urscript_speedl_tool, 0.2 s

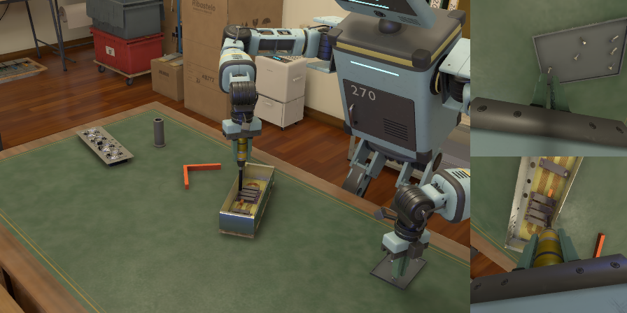R 35 767 1398, 1 100 -3, -94 0 -33, 32. L 435 878 1004, 0 100 0, 90 0 43, 8. Base. Camera 918, 1 48 88, 100 -2 0

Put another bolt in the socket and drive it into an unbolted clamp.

speedl(in_tool([0.000, 0.000, 0.000, 0.00, 0.00, 0.00]), a=5) # right
rq_move(254) # right
speedl(in_tool([0.000, 0.000, 0.000, 0.00, 0.00, 0.00]), a=5) # left
rq_move(214) # left
set_base([0.000, 0.000, 0.00])
